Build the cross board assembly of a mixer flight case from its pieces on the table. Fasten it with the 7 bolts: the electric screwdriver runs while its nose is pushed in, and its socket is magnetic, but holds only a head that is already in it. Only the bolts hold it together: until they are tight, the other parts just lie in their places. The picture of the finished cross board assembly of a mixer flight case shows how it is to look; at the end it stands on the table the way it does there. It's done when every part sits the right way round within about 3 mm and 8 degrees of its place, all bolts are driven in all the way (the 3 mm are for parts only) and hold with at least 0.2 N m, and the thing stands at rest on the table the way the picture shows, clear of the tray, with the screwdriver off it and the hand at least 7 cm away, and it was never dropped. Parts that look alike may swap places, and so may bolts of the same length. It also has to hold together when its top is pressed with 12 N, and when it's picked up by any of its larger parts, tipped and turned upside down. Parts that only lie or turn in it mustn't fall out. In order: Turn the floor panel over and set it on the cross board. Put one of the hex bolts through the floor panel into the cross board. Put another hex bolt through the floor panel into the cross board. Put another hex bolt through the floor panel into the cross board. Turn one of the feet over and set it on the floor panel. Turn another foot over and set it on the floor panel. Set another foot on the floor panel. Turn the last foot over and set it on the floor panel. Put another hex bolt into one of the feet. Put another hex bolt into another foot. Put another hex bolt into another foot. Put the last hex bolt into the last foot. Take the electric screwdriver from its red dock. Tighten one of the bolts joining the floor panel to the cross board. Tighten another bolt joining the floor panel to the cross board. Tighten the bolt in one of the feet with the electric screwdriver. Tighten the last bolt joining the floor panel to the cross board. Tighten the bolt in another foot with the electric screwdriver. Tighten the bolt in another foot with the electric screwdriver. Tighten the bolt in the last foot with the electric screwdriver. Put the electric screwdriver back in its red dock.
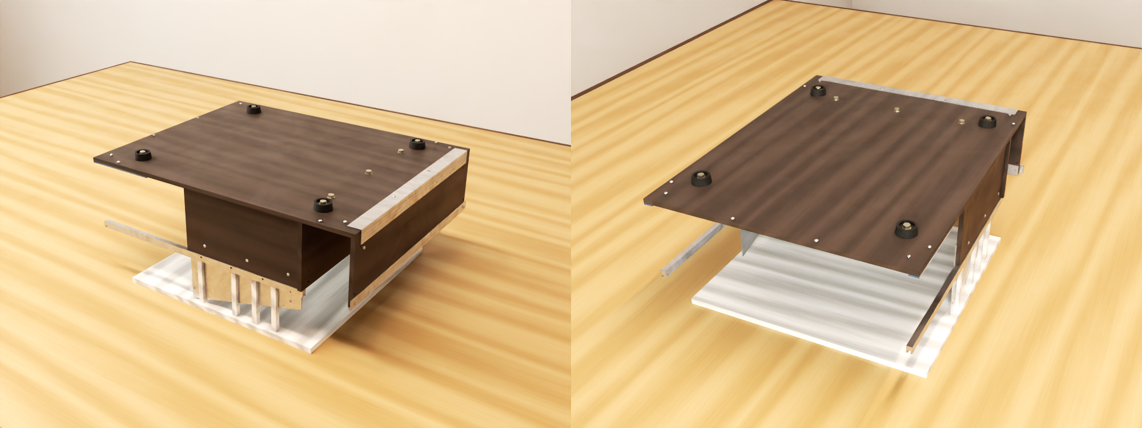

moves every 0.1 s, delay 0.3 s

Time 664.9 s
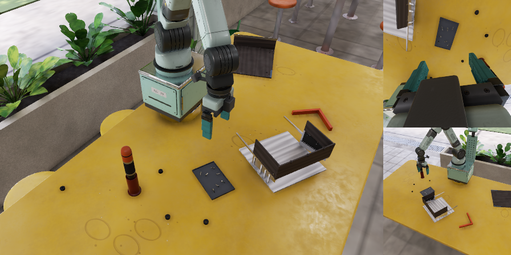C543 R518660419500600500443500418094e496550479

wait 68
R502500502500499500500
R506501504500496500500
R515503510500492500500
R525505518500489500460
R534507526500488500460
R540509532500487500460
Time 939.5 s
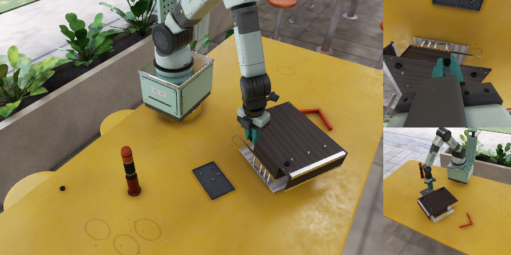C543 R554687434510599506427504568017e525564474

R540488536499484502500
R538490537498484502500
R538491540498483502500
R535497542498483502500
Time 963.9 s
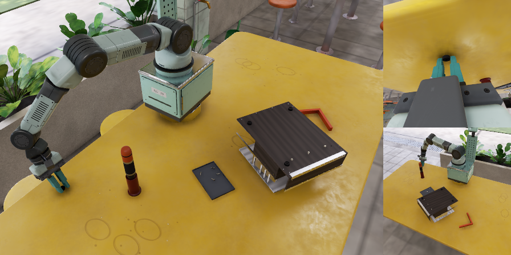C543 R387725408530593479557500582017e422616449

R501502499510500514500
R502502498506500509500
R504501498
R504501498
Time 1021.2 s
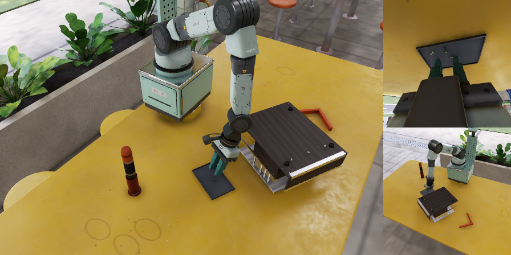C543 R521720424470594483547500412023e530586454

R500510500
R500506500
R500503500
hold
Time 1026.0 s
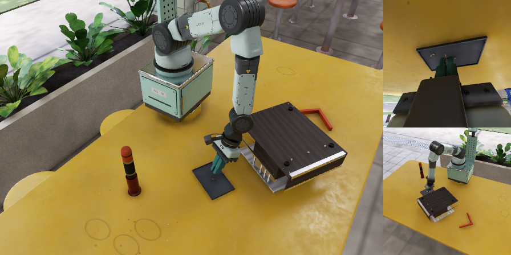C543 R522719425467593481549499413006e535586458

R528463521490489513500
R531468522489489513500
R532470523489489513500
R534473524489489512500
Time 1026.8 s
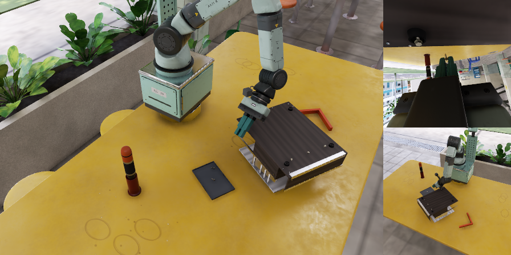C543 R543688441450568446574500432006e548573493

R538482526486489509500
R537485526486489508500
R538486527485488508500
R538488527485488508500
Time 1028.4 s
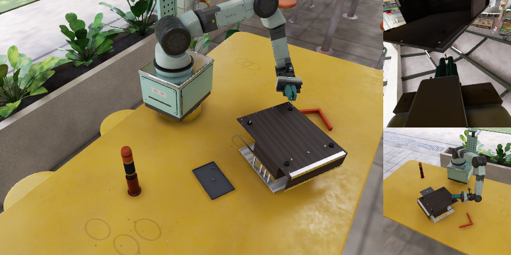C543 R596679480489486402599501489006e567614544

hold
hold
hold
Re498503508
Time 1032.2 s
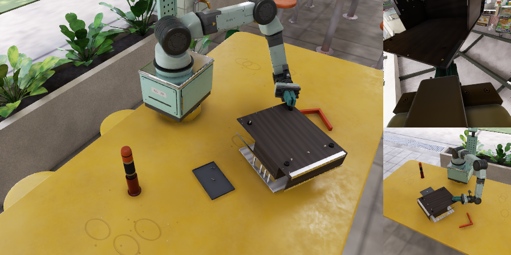C543 R597685480492483402600501492006e567621547

R500502500
hold
R500502500
hold
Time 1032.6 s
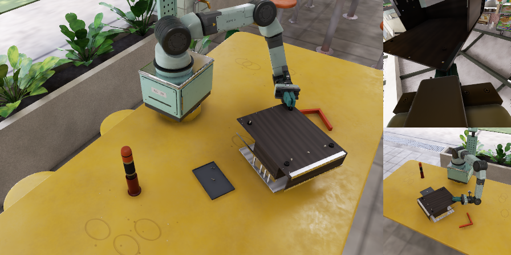C543 R597686480492481402600500492006e568623547

R500501500
R500501500
hold
hold
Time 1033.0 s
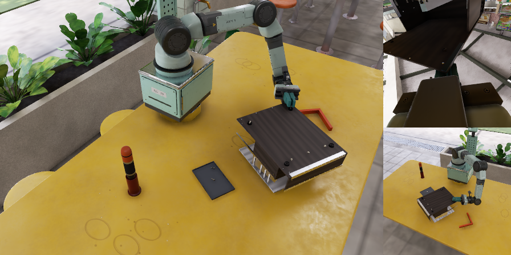C543 R597686480492481402600500492006e568624547

hold
hold
hold
Re498502508
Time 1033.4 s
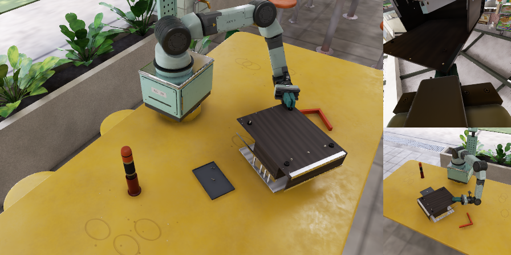C543 R597687480492481402600500492006e568624547

hold
hold
hold
hold
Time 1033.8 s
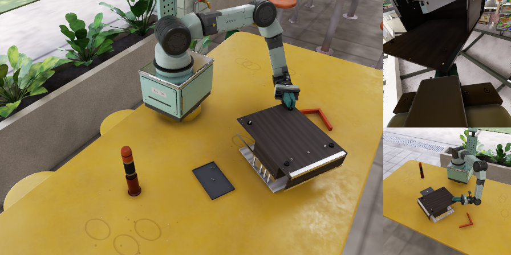C543 R597686480492481402600500492006e567624548

hold
hold
hold
hold
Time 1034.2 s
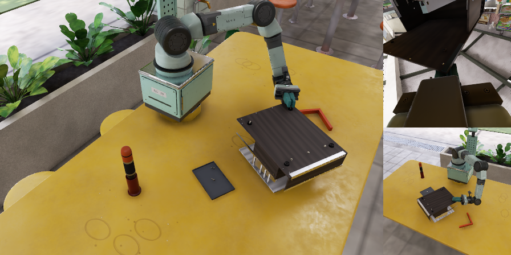C543 R597686480492481402600500492006e567624549

hold
hold
hold
hold
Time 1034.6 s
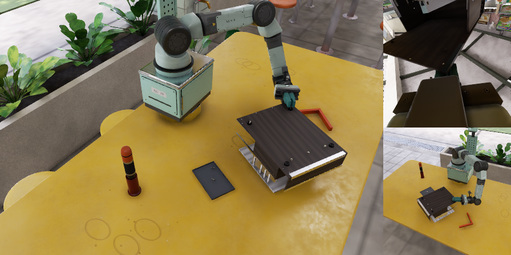C543 R597686480492481402600500492006e567624549

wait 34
R500501500
R500502500500500500514
R500501500500500500509
hold
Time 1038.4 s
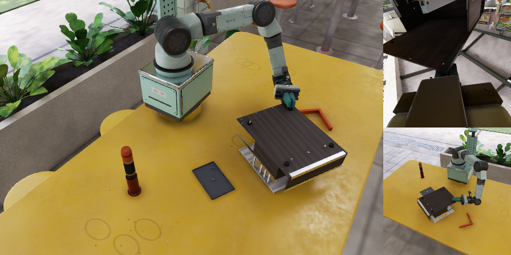C543 R597686480492481402600500492006e567624549

R500500500
R500499500
R499494500501501500500
R498487499502503500500
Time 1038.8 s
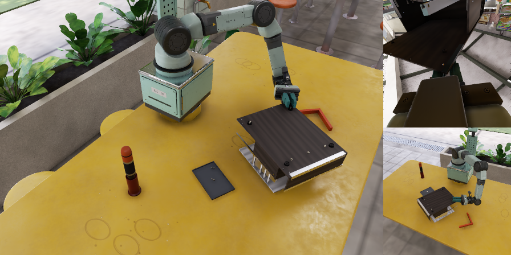C543 R597687480492481402600500492015e567625549

R495479497505507499500
R492477494508511498511
R487479491511514498500
R484484489512515497500
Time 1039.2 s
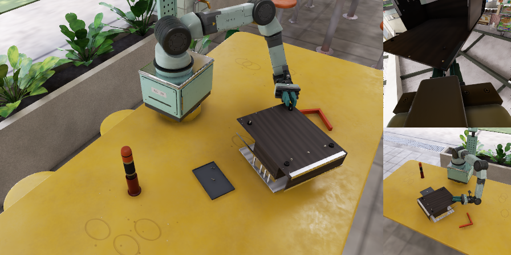C543 R597684480490483402600500490015e567622549

R481488487512516496500
R480492486511516496500
R478495486511516495500
R477497485511516494500
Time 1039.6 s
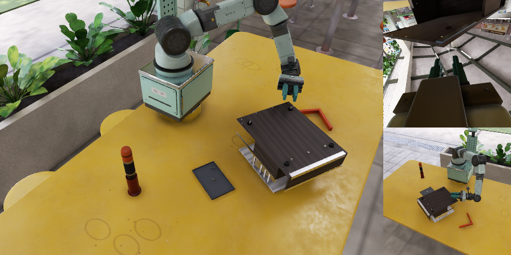C543 R592676477472497404596500472026e566608542

R477499485511516493500
R478501484510516493500
R477502484510516493500
R476504484510516492500
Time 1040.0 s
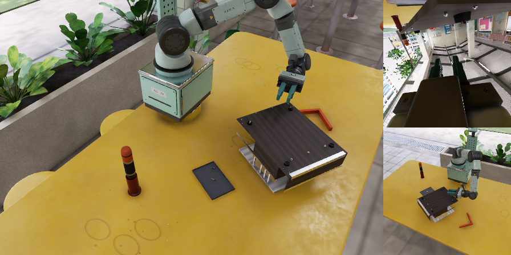C543 R583673471452515414587500451026e565598531

R476504484509516491500
R477505484508515491500
R477506483508516491500
R477507484508516490500
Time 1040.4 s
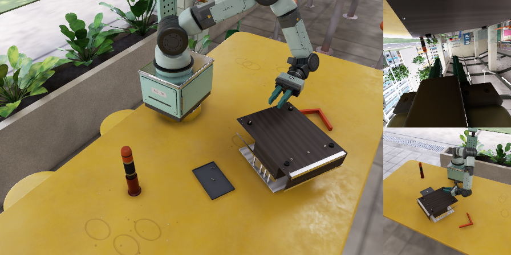C543 R573674464436532430574500433026e563591520

R477508484507516489500
R478509484506515489500
R478510483506515489500
R479510483505515489500
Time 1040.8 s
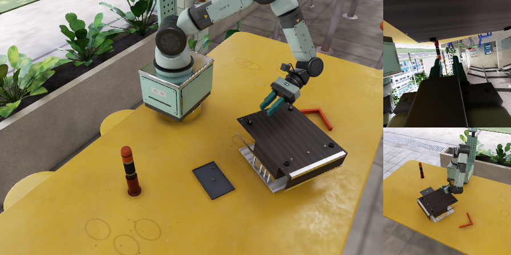C543 R564677457428549450557500418026e559585507

R479511483504516488500
R479511483504516488500
R479512483503516488500
R479513482503516488500
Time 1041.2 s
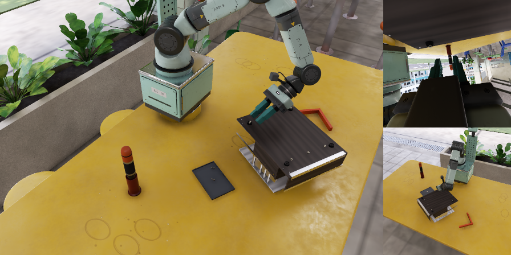C543 R555681450428563471537499407026e554580496

R480514483502515488500
R480514482501515487500
R481514483500515487500
R482515483499515488500
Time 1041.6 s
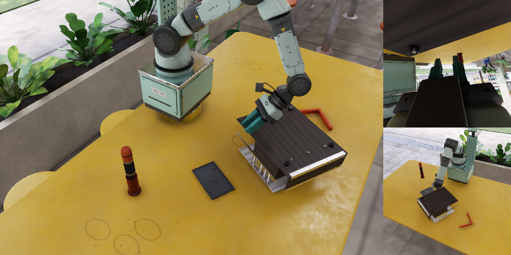C543 R546686443436576490515500401026e547577484

R482516483499516488500
R482517482498516487500
R483518482497516487500
R484519483497515488500
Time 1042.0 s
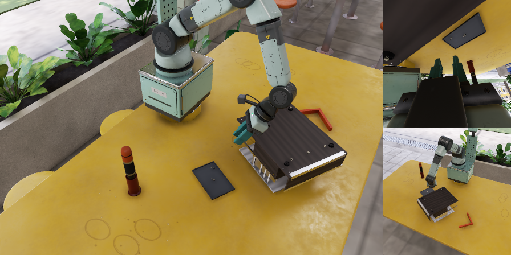C543 R539691437448585502495499400026e540576474

R484521483496516488500
R485521483495516488500
R486522484495515489500
R486524484494515489500
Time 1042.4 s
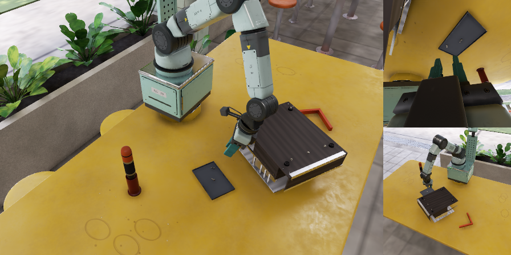C543 R531700428467594510470500405026e531576463

R490525487494514490500
R491525489494514490500
R494524492494512492500
R496520494495509494500
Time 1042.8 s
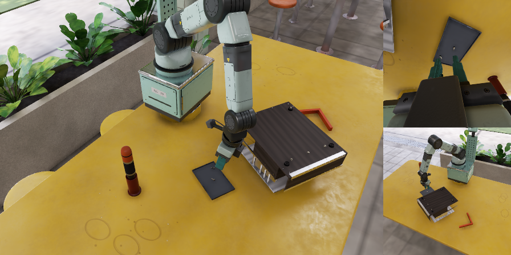C543 R525709421485599508449499414026e522580454

R499515497497506496500
R500509498498504497500
hold
R500501500
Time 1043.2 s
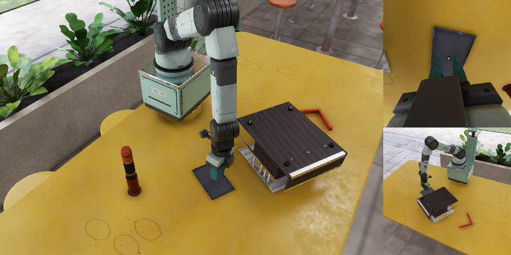C543 R522719418497600502435500424026e515585446

hold
hold
hold
hold
hold
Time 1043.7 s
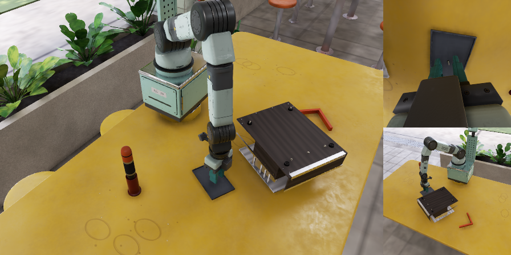C543 R522721417500600500433500426026e513586444

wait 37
R500501500500500500489
R500504500500499500500
R500508500
R500512500500499500500
R500512500500499500500
R500509500
R500504500
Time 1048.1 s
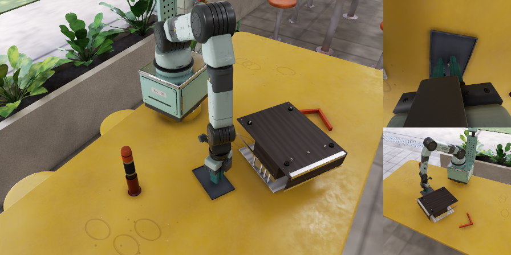C543 R522723417500600500433500425015e514587443

R500502500
hold
hold
R500500500500500500485
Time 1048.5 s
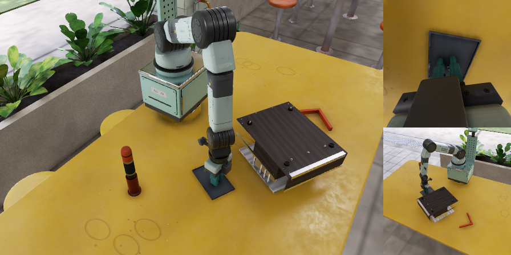C543 R522727417500600500434500425015e514591442

hold
hold
hold
hold
hold
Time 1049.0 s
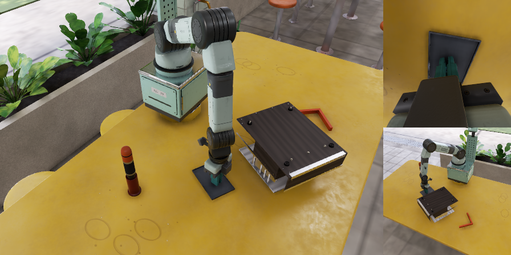C543 R522727417500600500434500425007e514591442

hold
hold
hold
Re495500498
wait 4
